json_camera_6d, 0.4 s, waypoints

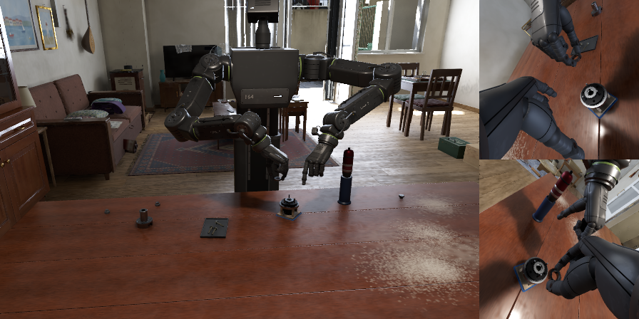R 124 58 1168, 1 94 33, 100 2 -9, 9, tips 13 24 105, 13 56 105, 6 37 59, -9 35 52, -18 33 47. L 240 61 1172, 1 94 34, 71 -24 66, 61, tips 13 11 103, 13 -89 103, 5 -36 63, -8 -34 56, -18 -33 50. Base. Camera 582, -1 -94 -33
{"right": {"position": [0.124, 0.058, 1.168], "rotation": [0.088, -0.331, 0.939, 0.996, 0.020, -0.086], "gripper": 0.009, "thumb": [0.013, 0.024, 0.105], "index": [0.013, 0.056, 0.105], "middle": [0.006, 0.037, 0.059], "ring": [-0.009, 0.035, 0.052], "little": [-0.018, 0.033, 0.047]}, "left": {"position": [0.240, 0.061, 1.172], "rotation": [-0.703, -0.235, 0.671, 0.711, -0.240, 0.661], "gripper": 0.061, "thumb": [0.013, 0.011, 0.103], "index": [0.013, -0.089, 0.103], "middle": [0.005, -0.036, 0.063], "ring": [-0.008, -0.034, 0.056], "little": [-0.018, -0.033, 0.050]}, "base": [0.000, 0.000, 0.000]}

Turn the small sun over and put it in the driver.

{"right": {"position": [0.119, 0.058, 1.168], "rotation": [0.088, -0.333, 0.939, 0.996, 0.015, -0.088], "gripper": 0.000, "thumb": [0.013, 0.029, 0.104], "index": [0.013, 0.051, 0.104], "middle": [0.006, 0.037, 0.059], "ring": [-0.009, 0.034, 0.052], "little": [-0.018, 0.033, 0.047]}, "left": {"position": [0.235, 0.061, 1.172], "rotation": [-0.703, -0.232, 0.672, 0.711, -0.244, 0.659], "gripper": 0.061, "thumb": [0.013, 0.011, 0.103], "index": [0.012, -0.088, 0.104], "middle": [0.005, -0.036, 0.062], "ring": [-0.008, -0.034, 0.056], "little": [-0.018, -0.033, 0.050]}, "base": [-0.001, -0.093, -0.002]}
